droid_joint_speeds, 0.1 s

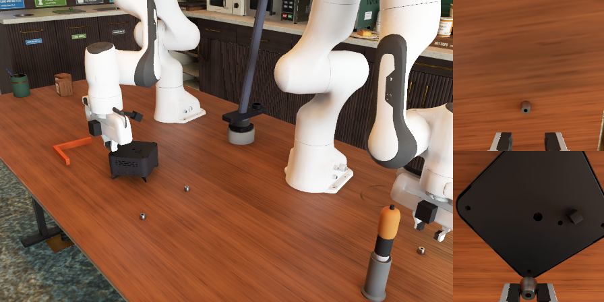R joints 38 19 -1 130 0 30 36, 495 -37 873, 1 0 -100, -1 100 0, 16. L joints -59 11 -16 157 14 13 -96, 134 740 826, 0 -1 -100, 12 99 -1, 32. Camera 976 979 1368, -61 -66 -43, -74 67 1

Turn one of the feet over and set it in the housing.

[0.00, 0.00, 0.00, 0.00, 0.00, 0.00, 0.00, 0.87, 0.01, 0.01, 0.00, -0.01, 0.02, 0.00, 0.00, 0.60]
